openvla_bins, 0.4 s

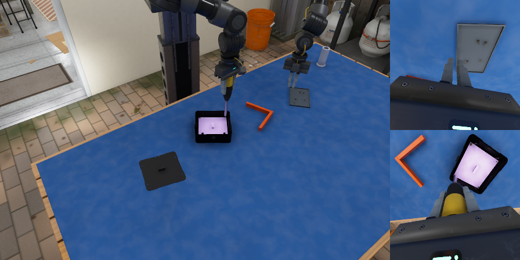R 133 -167 1158, 2 72 69, -77 45 -45, 36. L 465 -218 1374, -8 84 54, 90 29 -33, 10. Base. Camera 873, -2 -72 -70

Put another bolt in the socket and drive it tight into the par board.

128 128 128 128 128 128 0 160 128 145 160 65 62 24 128 128 128
